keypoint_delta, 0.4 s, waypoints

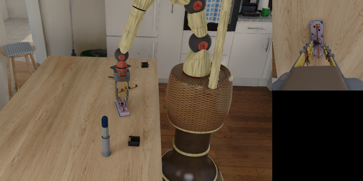R -77 863 1447, -1 100 0, -97 -1 -23, 39. Base. Camera 944, 1 49 87, 100 -1 0

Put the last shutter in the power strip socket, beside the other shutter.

R499497499502500501502501501
